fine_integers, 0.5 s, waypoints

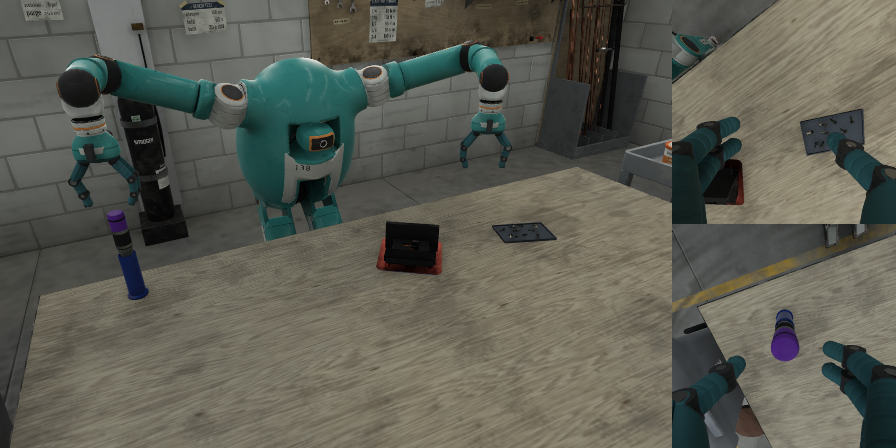R 382 -573 256, 1 0 -100, 27 96 0, 75, tips 0 -47 146, 12 45 147, -12 45 146. L 441 400 182, 0 0 -100, 58 81 0, 84, tips 0 51 145, 12 -50 147, -12 -50 147. Base. Camera 1417 -486 664, -81 35 -47, 41 91 -3
38232,-57271,25603,4200,31074,-64,7475,0,-4658,14554,1152,4532,14663,-1151,4522,14626,44112,39952,18182,9618,29886,-11,8424,0,5115,14540,1152,-5033,14665,-1152,-5005,14676,0,0,0

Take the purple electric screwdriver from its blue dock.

38249,-57101,23957,4199,31071,-57,7161,0,-4453,14553,1151,4328,14663,-1152,4319,14626,44114,39951,18214,9619,29888,-17,8430,0,5127,14543,1152,-5069,14663,-1151,-5015,14689,0,0,0
